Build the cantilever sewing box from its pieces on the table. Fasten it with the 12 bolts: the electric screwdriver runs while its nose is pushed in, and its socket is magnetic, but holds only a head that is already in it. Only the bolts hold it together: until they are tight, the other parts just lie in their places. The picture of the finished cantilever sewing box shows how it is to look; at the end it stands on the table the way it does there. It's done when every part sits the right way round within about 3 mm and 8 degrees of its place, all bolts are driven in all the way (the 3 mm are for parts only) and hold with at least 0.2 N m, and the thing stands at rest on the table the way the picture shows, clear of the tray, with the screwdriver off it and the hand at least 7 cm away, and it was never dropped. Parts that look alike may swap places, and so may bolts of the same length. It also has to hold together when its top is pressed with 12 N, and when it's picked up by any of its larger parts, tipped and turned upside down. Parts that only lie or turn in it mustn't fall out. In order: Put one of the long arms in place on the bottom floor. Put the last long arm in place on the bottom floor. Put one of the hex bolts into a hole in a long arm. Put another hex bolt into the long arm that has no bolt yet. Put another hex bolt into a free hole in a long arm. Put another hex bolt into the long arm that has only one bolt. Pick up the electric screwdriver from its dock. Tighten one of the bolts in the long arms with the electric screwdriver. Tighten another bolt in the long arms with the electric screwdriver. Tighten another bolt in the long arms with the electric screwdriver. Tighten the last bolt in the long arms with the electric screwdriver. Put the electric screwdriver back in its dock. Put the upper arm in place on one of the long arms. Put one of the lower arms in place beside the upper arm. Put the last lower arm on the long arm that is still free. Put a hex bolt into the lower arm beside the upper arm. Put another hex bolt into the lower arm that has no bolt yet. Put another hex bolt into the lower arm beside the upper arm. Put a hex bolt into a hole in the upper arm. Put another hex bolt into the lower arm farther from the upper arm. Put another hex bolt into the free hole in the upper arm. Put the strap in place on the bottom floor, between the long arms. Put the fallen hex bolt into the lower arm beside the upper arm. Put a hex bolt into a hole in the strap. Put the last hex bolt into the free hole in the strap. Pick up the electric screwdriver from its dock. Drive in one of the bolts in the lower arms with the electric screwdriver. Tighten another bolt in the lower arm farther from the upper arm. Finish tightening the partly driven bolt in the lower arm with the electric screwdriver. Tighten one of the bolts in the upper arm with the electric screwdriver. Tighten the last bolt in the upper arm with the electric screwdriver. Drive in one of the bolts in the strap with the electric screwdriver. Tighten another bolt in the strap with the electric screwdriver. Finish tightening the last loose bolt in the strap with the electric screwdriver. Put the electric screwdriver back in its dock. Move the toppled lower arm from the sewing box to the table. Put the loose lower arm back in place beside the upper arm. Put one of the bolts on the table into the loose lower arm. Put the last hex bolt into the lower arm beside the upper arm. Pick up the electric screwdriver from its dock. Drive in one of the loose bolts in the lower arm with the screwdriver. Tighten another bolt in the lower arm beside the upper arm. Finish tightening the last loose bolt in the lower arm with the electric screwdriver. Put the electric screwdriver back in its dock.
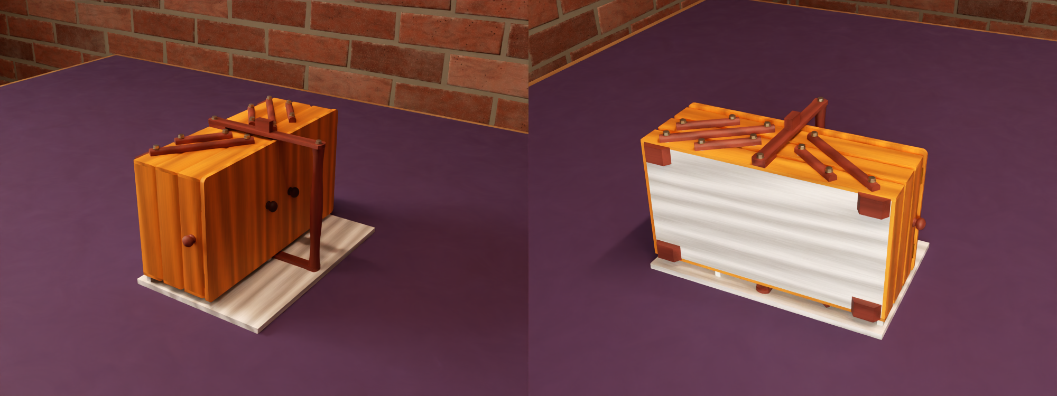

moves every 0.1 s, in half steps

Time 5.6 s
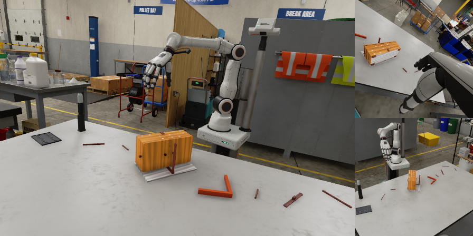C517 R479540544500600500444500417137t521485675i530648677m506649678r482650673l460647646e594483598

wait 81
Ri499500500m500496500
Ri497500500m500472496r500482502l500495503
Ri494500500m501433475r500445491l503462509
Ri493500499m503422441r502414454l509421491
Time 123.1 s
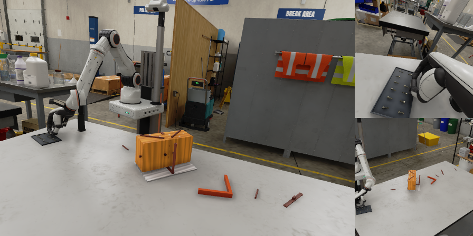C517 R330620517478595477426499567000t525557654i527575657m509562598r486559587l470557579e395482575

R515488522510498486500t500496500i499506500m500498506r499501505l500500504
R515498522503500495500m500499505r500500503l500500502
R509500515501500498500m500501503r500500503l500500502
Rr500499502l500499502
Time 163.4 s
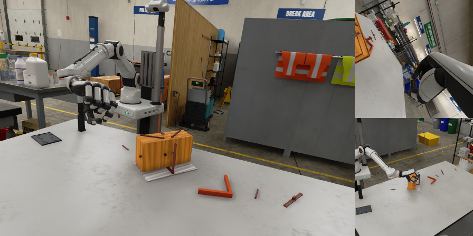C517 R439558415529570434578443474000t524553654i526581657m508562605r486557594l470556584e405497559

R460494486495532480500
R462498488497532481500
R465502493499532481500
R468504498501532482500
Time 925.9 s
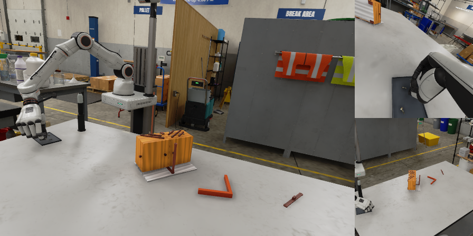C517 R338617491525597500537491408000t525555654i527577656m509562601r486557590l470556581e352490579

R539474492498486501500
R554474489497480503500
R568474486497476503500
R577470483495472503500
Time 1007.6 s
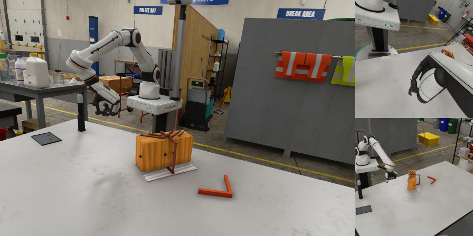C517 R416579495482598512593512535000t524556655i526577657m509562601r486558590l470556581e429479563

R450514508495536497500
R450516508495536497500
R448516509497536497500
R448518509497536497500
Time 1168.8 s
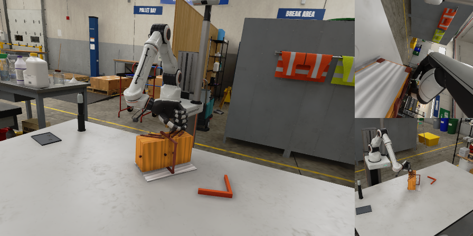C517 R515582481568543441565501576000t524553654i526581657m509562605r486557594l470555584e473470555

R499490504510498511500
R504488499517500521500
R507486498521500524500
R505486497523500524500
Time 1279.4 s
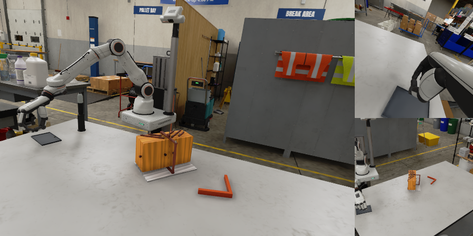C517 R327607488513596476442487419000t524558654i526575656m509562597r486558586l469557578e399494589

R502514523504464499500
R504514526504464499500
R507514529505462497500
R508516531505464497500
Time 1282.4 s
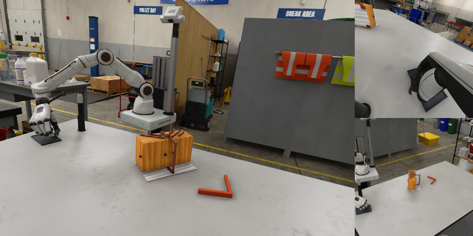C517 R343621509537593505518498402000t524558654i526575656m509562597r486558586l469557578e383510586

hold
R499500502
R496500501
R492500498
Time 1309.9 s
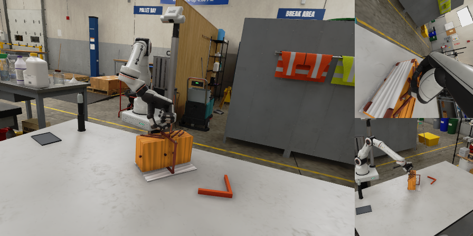C517 R491582472525588459585500552000t524555654i526576657m509562601r486558590l469556581e445490574

R499500502
R499500502
R501500502
hold
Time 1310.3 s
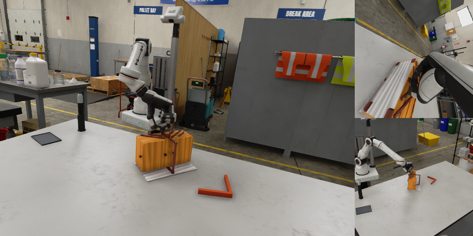C517 R491583472525588460585500552000t524555654i526576657m509562601r486558590l469556581e445490574

R501498502498500499500
R499498502497500497500
R497498503493500496500
R495498505489500493500
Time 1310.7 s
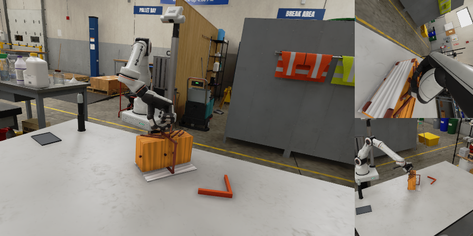C517 R492583472526587458585500552000t524555654i526576657m509562601r486558590l469556581e445489575

R497498505486500492500
R497498505486500492500
R498498506486500490500
R498498506486500490500
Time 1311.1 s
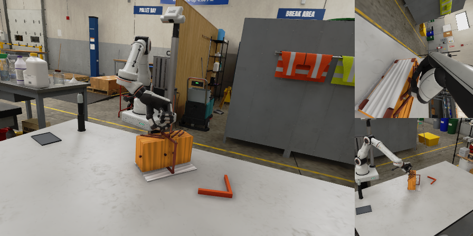C517 R491582472530581449585500552000t524555654i526576656m509561601r486558590l470556581e444487578

R498498506486500492500
R498498506486500492500
R498500508486498492500
R497500505486500490500
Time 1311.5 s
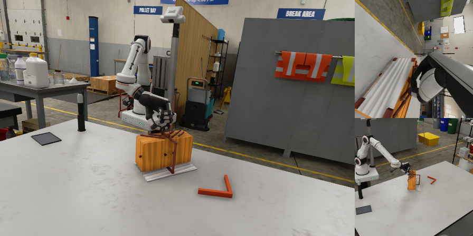C517 R491582472536571440585501552000t524555654i526576656m509561601r486558590l470556581e442485582

R497500505486500490500
R497500505486500492500
R497498505486500492500
R497500505486500490500
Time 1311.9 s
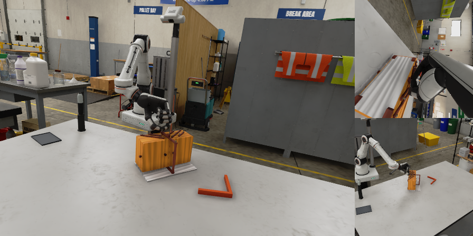C517 R491582473541562433585501552000t524555654i526576656m509561601r486558590l470556581e441484583

R497500505484500490500
R497502505486500492500
R498500506491498496500
hold
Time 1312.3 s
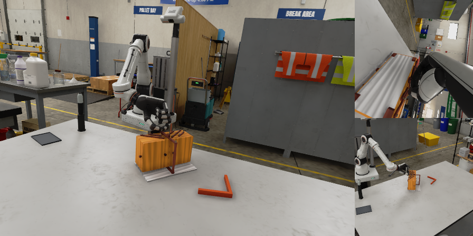C517 R491582473544552427585501552000t524555654i526576656m509561601r486558590l470556581e440484584

hold
hold
hold
hold
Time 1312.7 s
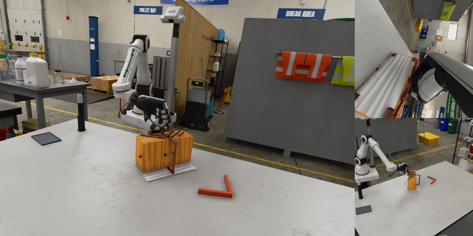C517 R491582473544552427585501553000t524555654i526576656m509561601r486558590l470556581e440484584

R498498501497500497500
R497500503489500493500
R498502506486500490500
R498502508489500493500
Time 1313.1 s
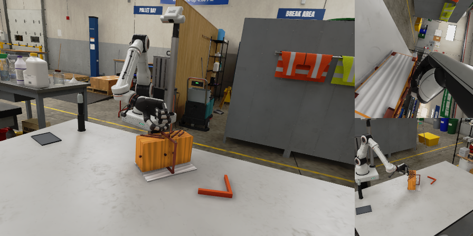C517 R491582473547546424585500553000t524555654i526576656m509561601r486558590l470556581e440484583

R497502505495502497500
R499500504
R499498502498500499500
hold
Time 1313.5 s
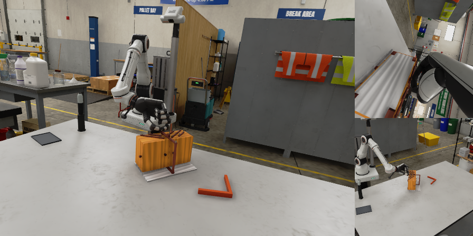C517 R491582474547543423586500552000t524555654i526576656m509561601r486558590l470556581e440484583

hold
hold
Rt500501500
Rt500501500
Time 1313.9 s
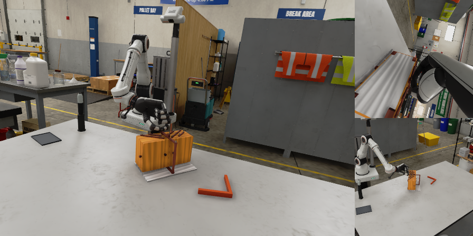C517 R490582474547543423585500552000t524555654i526576656m509561601r486558590l470556581e440484583

Rt500499500i500501500
Rt500498500i500502500
Rt500497500i500503500
Rt500499500i499503500m500500502r500500502l500500501
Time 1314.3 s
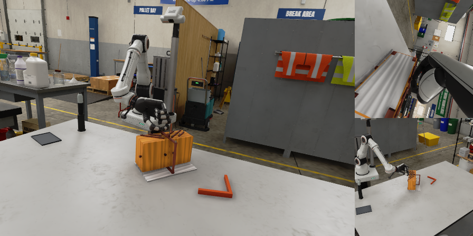C517 R490582474547543423585500552000t524553654i526578656m509561601r486558590l470556581e440484583

Ri499503500m500500503r500499503l500500502
Rr500499503l500500503
R499496504m499500502
R498496506r500500501
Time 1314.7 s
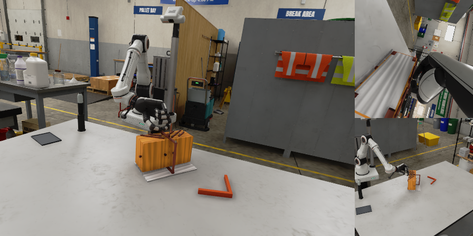C517 R491582474547543423585500552000t524553654i526581656m509561604r486557593l470556584e440484583

R496494507t500499500m500500501r500500501
R496494507
R496494509
R496494509
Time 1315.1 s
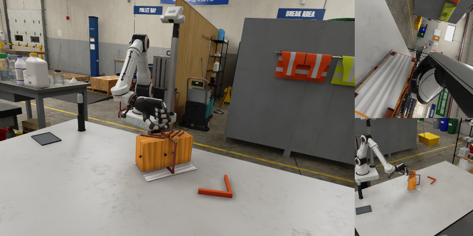C517 R490581475547543423585500552000t524553654i526581656m509561605r486557594l470556584e439483584

R497492505505500503500
R500486500516500508500
R503480497525500515500
R503476495527500517500
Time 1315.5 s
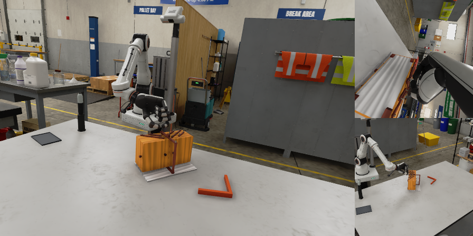C517 R490579475544554428585500552000t524552654i526581656m509561605r486557594l470556584e440482586

R503476495527500517500
R503478495528500518500
R503482495528500518500
R503480495527500515500
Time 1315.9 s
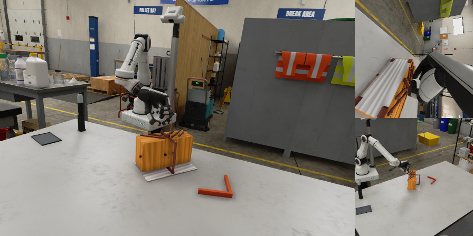C517 R490576474536573442585500553000t524552654i526581656m509561605r486557594l470556584e442483585

R503480495527500515500
R503482495527500517500
R505482495528500518500
R503482495527502517500
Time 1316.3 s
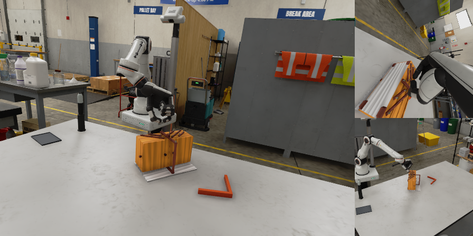C517 R491573474525588459585500553000t524552654i526581656m509561605r486557594l470556584e445487578

R503484495527502517500
R505484495527500515500
R503486495523500514500
R501492498513500507500
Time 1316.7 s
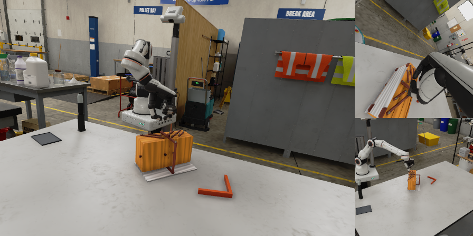C517 R491570473514596477585500553000t524552654i526581656m509561605r486557594l470556584e448495568

hold
R499498504
hold
hold
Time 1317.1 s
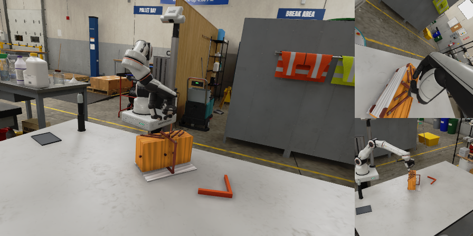C517 R491570473513597479585500553000t524552654i526581656m509561605r486557594l470556584e448495567

hold
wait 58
R499494502
R499480502e501486498
R499464504e500466500
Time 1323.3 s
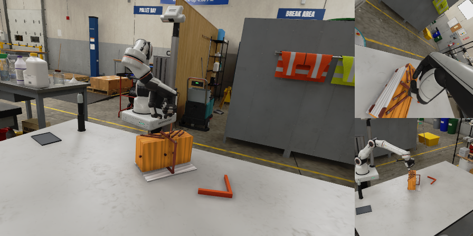C517 R491569473513597479585500553000t524552654i526581656m509561605r486557594l470556584e448494567

R499452504e500452500
R499446502e501448498
R499444502e501446498
R499452504e501448498
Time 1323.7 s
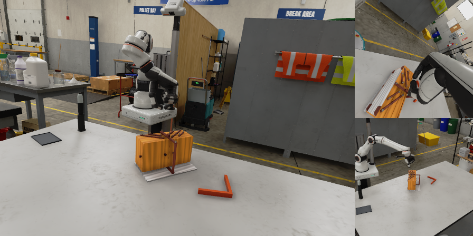C517 R491556473513597478585500553000t524552654i526581656m509561605r486557594l470556584e448484567

R499466502e501458496
R499482502
hold
hold
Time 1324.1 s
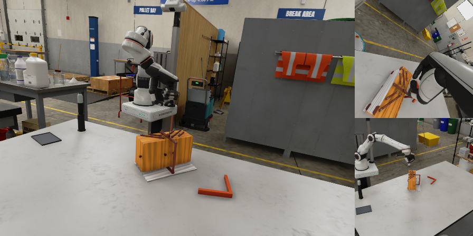C517 R491553473513597479585500553000t524552654i526581656m509561605r486557594l470556584e448478567

hold
hold
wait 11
R499496504
R487494509501502498500
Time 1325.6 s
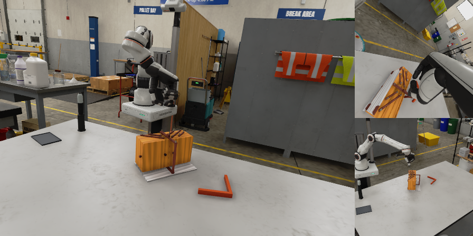C517 R491553473513597479585500552000t524552654i526581656m509561605r486557594l470556584e448478567

R473494516502504494500
R461500525501506490500
R450508533501508490500
R438510542499508489500
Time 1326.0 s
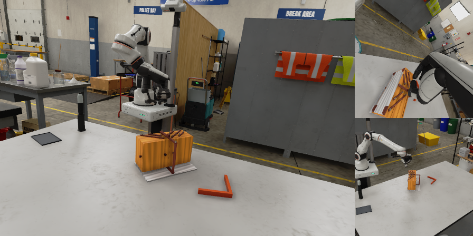C517 R481554478519596478588494548000t524552654i526581656m509561605r486557594l470556584e443474572

R430512548497506489500
R421514556497506489500
R416514563494508490500
R416516569492506492500
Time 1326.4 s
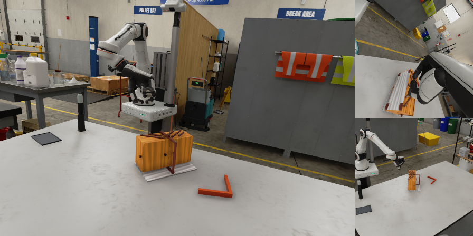C517 R464557491526592472589488543000t524552654i526581656m509561605r486557594l470556584e437467584

R419518572490506491500
R424518571489506493500
R421516573489504495500
R421516573486504496500
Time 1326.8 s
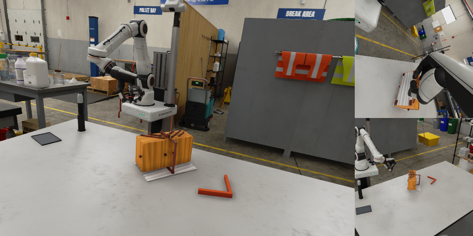C517 R447561505530587461590487541000t524552654i526581656m509561605r486557594l470556584e433462597

R421520573486504498500
R423522575486504498500
R425522576486504498500
R426522572484506500500
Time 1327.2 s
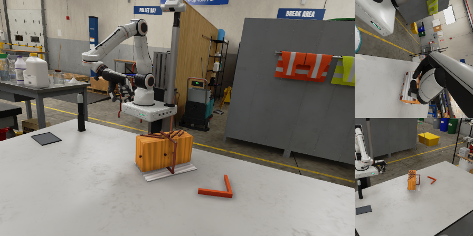C517 R431566521531580449592489538000t524552654i526581656m509561605r486557594l470556584e431460607

R424524571482506499500
R426524572482506499500
R426524572484508500500
R426522572483512502500
